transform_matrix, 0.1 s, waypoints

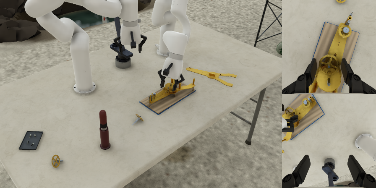R 249 -140 259, 0 1 -100, -50 -86 0, 89. L 438 -30 88, 15 -40 -90, -94 -35 0, 61. Camera 1324 -1012 1020, -60 53 -60, 65 76 2
right matrix: 0.864 -0.503 -0.004 0.249 -0.503 -0.864 0.007 -0.140 -0.007 -0.004 -1.000 0.259; gripper: 0.089
left matrix: 0.318 -0.936 0.149 0.438 -0.845 -0.351 -0.403 -0.030 0.430 0.002 -0.903 0.088; gripper: 0.061

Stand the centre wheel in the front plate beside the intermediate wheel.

left matrix: 0.312 -0.939 0.141 0.439 -0.848 -0.343 -0.404 -0.030 0.427 0.007 -0.904 0.117
